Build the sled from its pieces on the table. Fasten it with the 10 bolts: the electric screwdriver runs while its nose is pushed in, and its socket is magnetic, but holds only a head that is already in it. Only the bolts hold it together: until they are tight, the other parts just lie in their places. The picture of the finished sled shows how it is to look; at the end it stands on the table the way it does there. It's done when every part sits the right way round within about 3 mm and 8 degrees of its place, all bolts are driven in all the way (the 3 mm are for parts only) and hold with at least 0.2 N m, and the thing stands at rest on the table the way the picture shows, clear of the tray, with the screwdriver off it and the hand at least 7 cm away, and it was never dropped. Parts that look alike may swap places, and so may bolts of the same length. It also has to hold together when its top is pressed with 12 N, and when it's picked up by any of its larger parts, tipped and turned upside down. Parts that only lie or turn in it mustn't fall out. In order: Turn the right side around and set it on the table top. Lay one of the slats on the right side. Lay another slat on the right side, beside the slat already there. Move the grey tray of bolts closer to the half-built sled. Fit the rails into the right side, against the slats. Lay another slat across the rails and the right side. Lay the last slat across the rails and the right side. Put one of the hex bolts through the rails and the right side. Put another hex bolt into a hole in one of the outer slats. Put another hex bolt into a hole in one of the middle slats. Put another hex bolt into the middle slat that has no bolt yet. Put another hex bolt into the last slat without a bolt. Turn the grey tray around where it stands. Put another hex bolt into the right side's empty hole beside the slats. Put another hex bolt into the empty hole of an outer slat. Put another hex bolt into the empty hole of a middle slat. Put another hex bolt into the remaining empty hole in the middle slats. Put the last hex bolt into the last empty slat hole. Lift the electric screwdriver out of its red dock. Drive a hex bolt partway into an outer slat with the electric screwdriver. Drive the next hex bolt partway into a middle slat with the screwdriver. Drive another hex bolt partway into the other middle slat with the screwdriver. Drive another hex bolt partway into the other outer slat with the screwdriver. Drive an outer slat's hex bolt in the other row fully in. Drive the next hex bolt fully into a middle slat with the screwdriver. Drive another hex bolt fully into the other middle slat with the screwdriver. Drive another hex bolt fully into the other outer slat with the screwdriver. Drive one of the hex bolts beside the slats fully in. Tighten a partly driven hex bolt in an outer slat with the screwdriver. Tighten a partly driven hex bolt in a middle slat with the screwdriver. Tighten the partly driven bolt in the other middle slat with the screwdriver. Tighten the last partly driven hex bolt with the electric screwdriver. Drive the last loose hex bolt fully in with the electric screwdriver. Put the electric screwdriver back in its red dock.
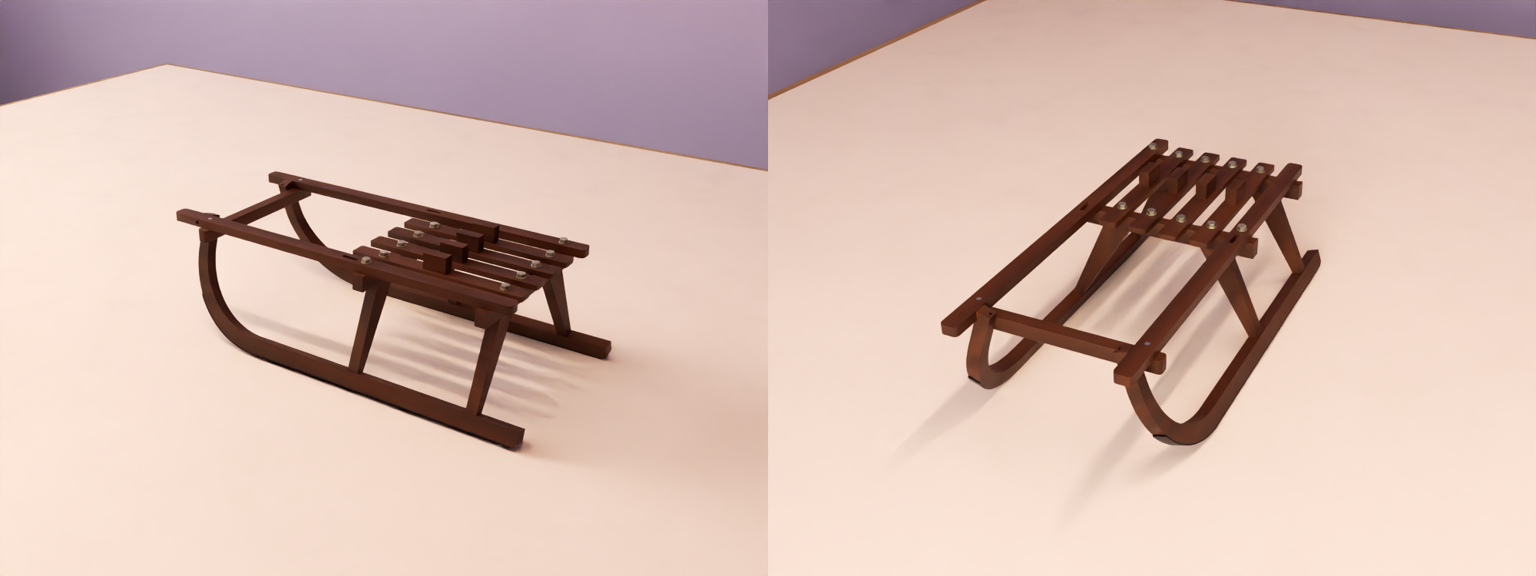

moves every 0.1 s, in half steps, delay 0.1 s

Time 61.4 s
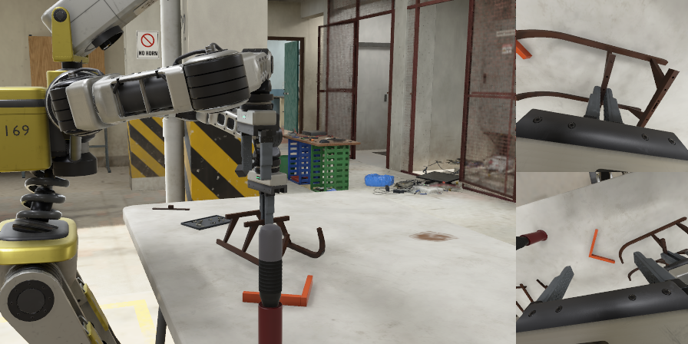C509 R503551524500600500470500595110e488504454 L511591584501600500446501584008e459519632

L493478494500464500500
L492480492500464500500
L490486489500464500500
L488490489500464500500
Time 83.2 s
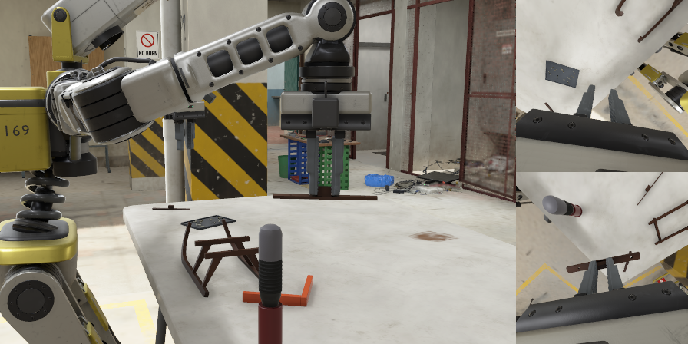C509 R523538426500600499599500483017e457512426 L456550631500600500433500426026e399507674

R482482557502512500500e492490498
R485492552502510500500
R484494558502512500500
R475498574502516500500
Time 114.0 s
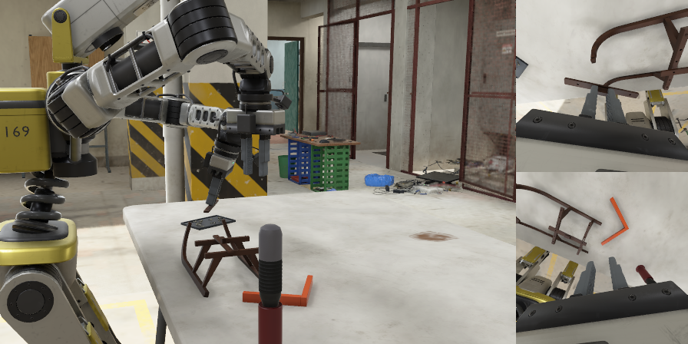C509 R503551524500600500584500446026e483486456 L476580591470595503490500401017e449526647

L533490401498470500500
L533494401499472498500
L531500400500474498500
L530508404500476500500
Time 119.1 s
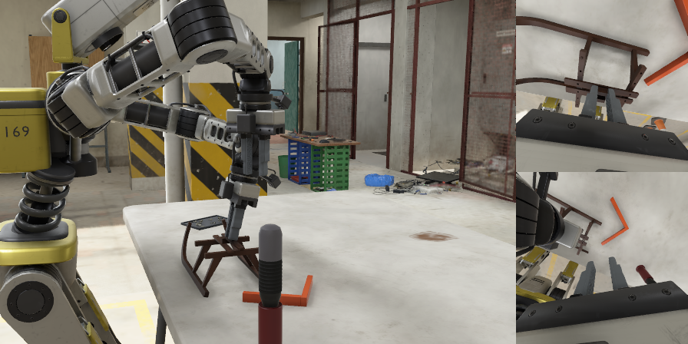C509 R503551524500600500584500446026e483486456 L489592550478597490533498406017e463532616

L500504500
L500504500
R500500500
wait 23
L500504500498500500514
L500504500498500500509
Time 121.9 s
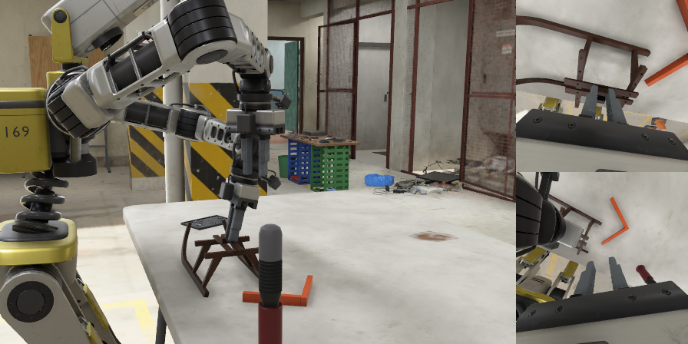C509 R503551524500600500584500446026e483486456 L489592550478597491533498405017e463532616

hold
hold
hold
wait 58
L500496500
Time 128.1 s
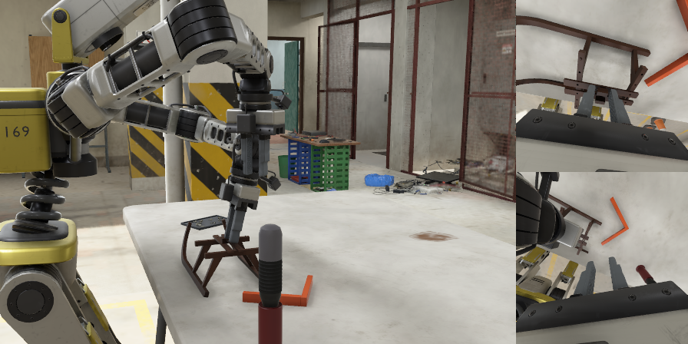C509 R503551524500600500584500446026e483486456 L489592550478597490533497406026e463532616

L500482500
L499464504
L496448516500498498500
L494442533502496499500
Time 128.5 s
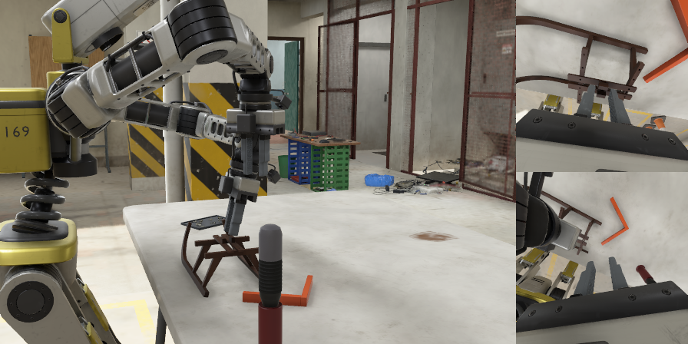C509 R503551524500600500584500446026e483486456 L489587550479597490533497406026e463530617

L489456561503494497500
L486476583501494496510
L484494597500494498500
L484504599502492499517
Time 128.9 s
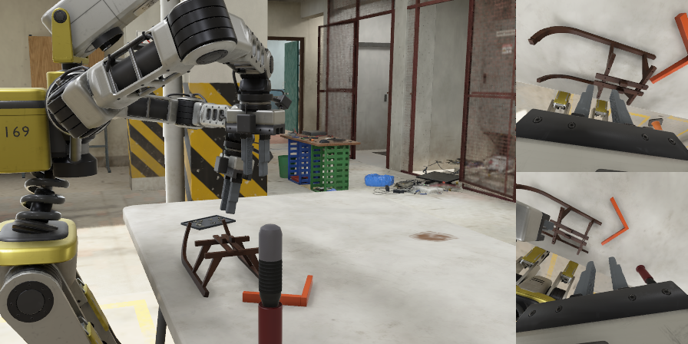C509 R503551524500600500584500446026e483486456 L486579565482598490537497407036e460525630

L482510597503492497500
L482514597503492497512
L482514599503490497500
L482512597503490497511
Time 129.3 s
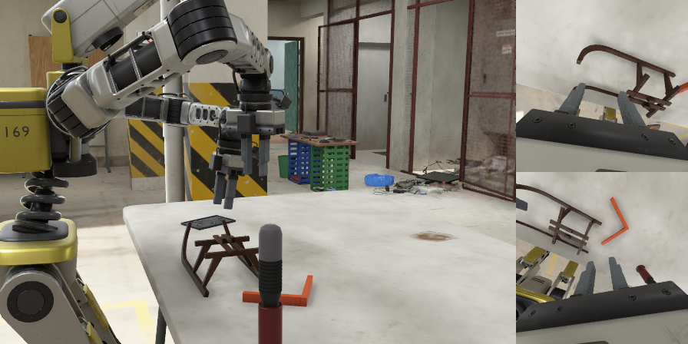C509 R503551524500600500584500446026e483486456 L482581587485598491543498410059e448525648

L484512597503492497500
L484514597505490497512
L484514597505490495500
L484514597503490495512
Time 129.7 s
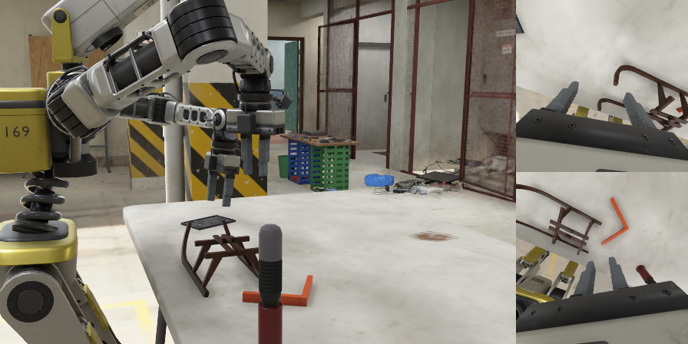C509 R503551524500600500584500446026e483486456 L479584609489599492550499413082e434525661

L482512597503490497500
L482512599505490497500
L484512599505490497500
L484512599503490497516
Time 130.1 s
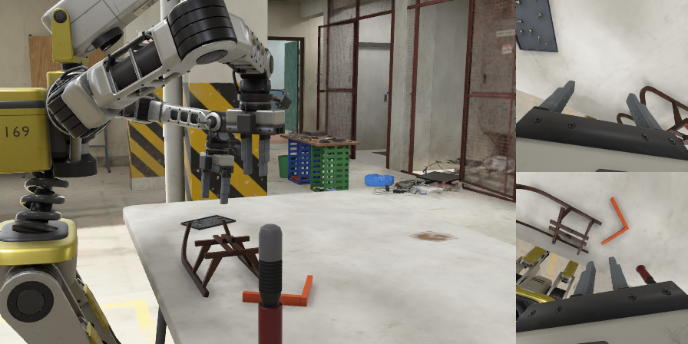C509 R503551524500600500584500446026e483486456 L474587633493600494557499418094e415524670

L484512599503490495500e442486517
L482512599505490495500
L482514599505492497500
L484518597503492497500
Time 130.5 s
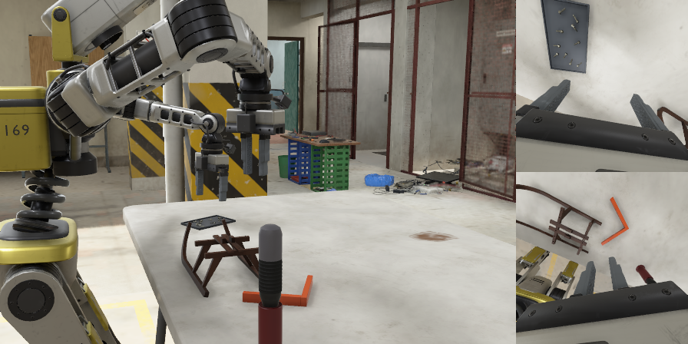C509 R503551524500600500584500446026e483485456 L471590652496600496562499422110e405522673

L485524595503492497500
L484532589505492497500
L488542573505492497500
L490548555
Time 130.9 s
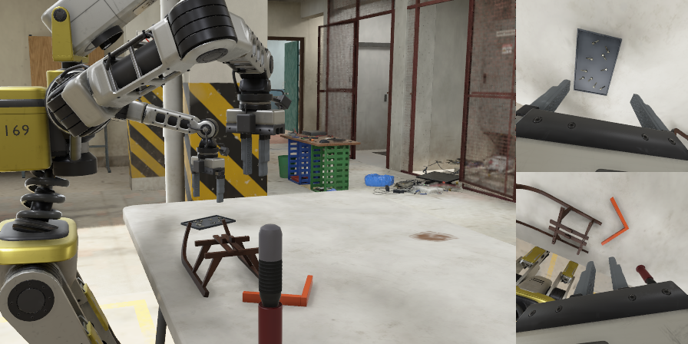C509 R503551524500600500584500446026e483485456 L467596673499600499567500426110e398522674

L494548532502498499500
L499544512502498499500
L499534504
L500524502
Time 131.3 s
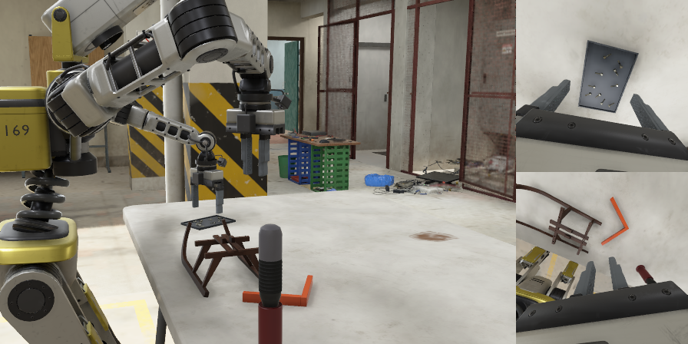C509 R503551524500600500584500446026e483485456 L466606679500600500568500427110e399525673

L500512500
L500504498
hold
hold
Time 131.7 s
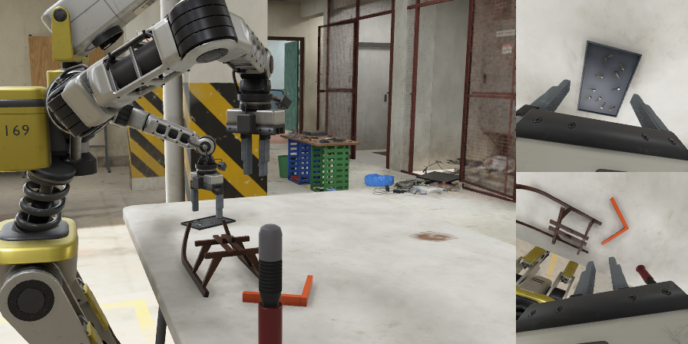C509 R503551524500600500584500446026e483485456 L466608679500600500568500427110e399526673

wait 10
L502508499
L505520497
L505526497
L502524499
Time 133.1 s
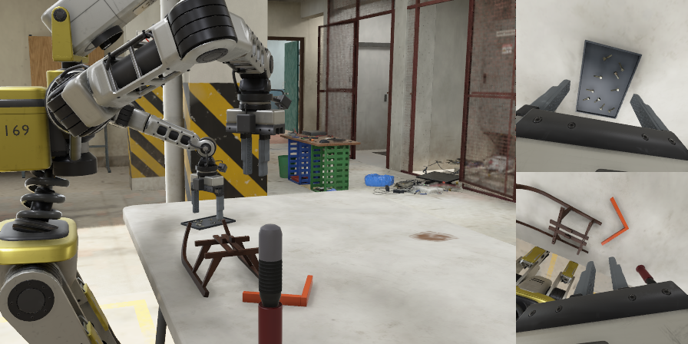C509 R503551524500600500584500446026e483485456 L467610678500600500568500427110e401527673

L502518499
L502514499
L500510500
hold
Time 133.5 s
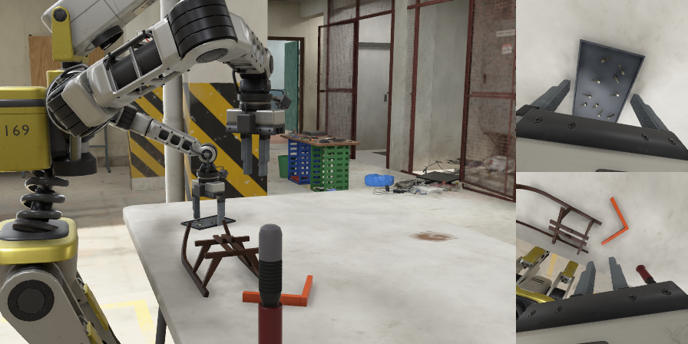C509 R503551524500600500584500446026e483485456 L467615678500600500568500427110e402529672

hold
L500498500500500500470
hold
L500500500
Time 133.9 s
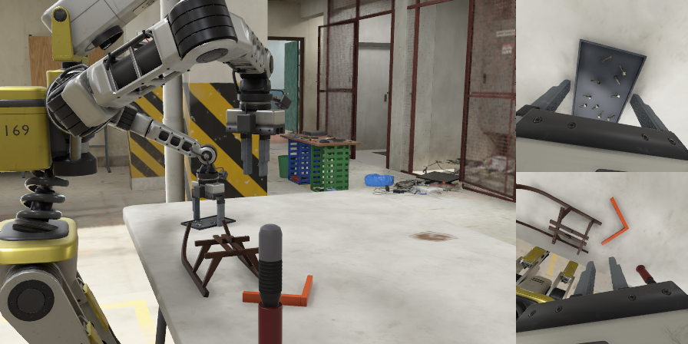C509 R503551524500600500584500446026e483485456 L467615678500600500568500427096e402529672

hold
hold
hold
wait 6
L500498500
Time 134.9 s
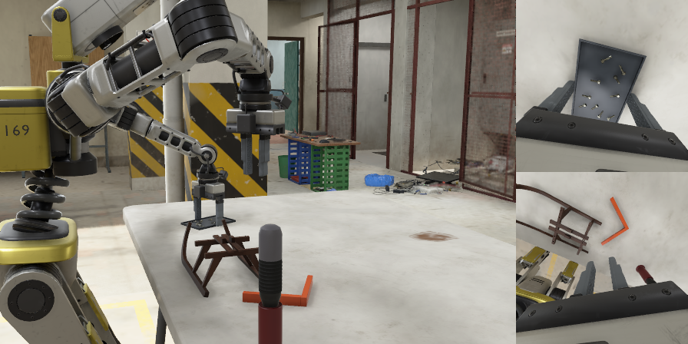C509 R503551524500600500584500446026e483485456 L467615678500600500568500427096e402529672

L500484500500498500500
L498464500500494500500
L496440484500484498500
L488426466500474500500
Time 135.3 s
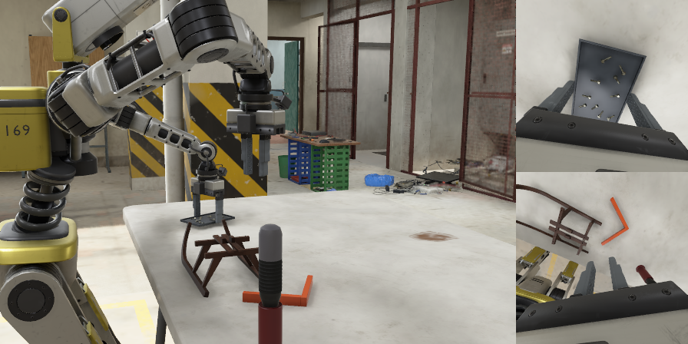C509 R503551525500600500584500446026e483485456 L467611678500600500571500430096e401528672

L478444447500468500500
L473472434500466500500
L470490429498464500500
L472492429498464500500
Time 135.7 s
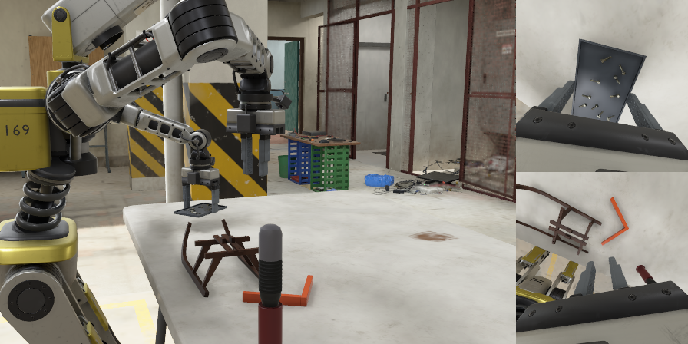C509 R503551524500600500584500446026e483485456 L462602665500600500586500449096e394524674

L472494431500464500500e491492502
L471496433500464500500
L473494436500464500500
L473494436498464500500
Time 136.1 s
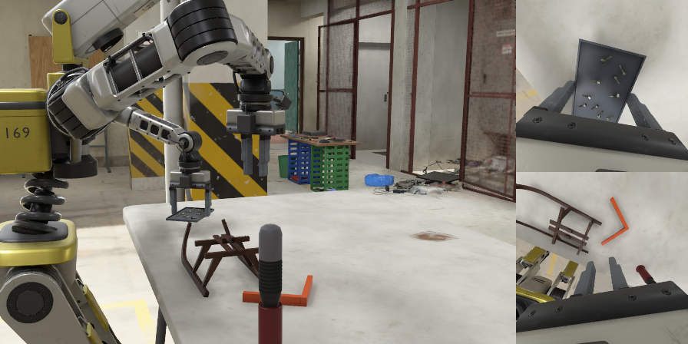C509 R503551524500600500584500446026e483486456 L455602650500600500597500476096e392523674

L473494434498464500500
L470494431500464502500
L468498428500464502500
L470504429498464500500
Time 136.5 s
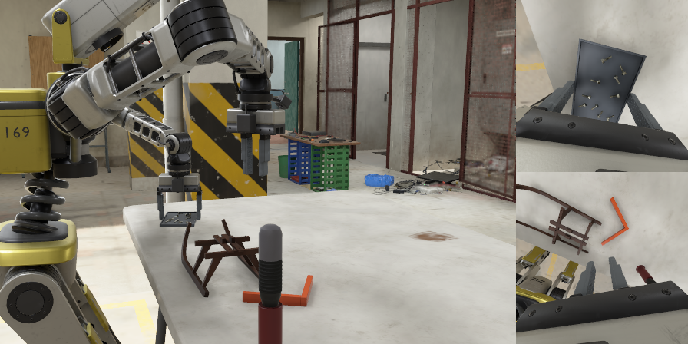C509 R503551524500600500584500446026e483486456 L449602636500600500600500503096e392524674

L474520440498468500500
L480538454500474502500
L488540472500480502500
L495532488500486500500
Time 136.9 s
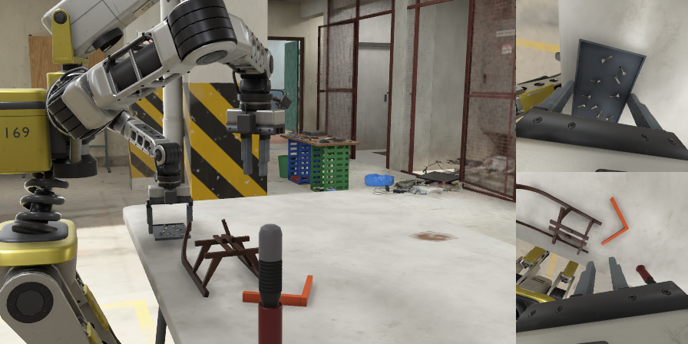C509 R503551524500600500584500446026e483486456 L444609624499600500597501526096e396529673

L497520497
L499510498500498500500
L500506498
L500504500
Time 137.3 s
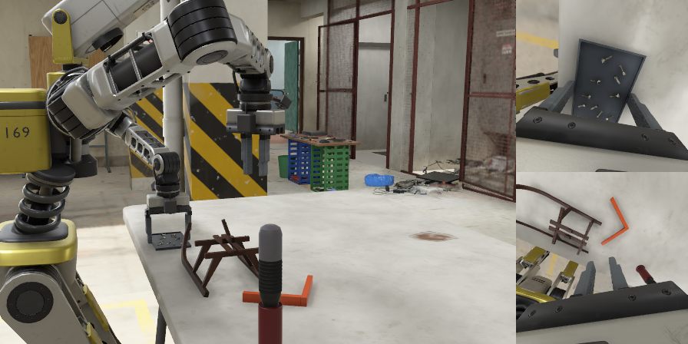C509 R503551524500600500584500446026e483486456 L444615623500600500595500531096e398533672

L500500500
hold
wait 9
L500496500500500500514
L500502500
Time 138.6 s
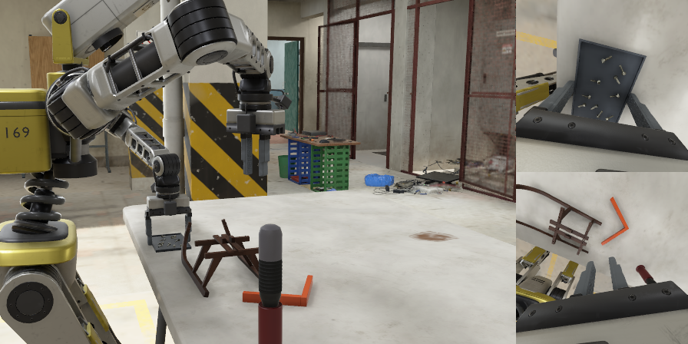C509 R503551524500600500584500446026e483486456 L444615623500600500595500531097e398533672

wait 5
L500500500
hold
hold
hold
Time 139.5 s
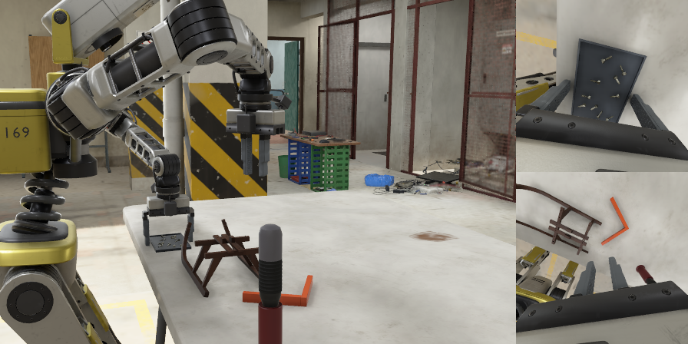C509 R503551524500600500584500446026e483486456 L444615623500600500595500531110e398533672

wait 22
L500488500
L500470500
L504448501
L509428504
